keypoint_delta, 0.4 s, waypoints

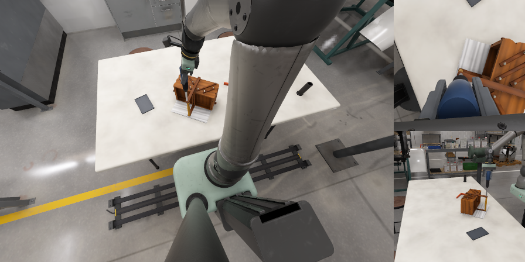R -63 460 473, -27 96 0, -1 0 100, 34. Base. Camera 799, 0 91 40, 100 0 0

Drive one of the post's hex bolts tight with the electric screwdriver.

R504500499504502509504502489 B500500500
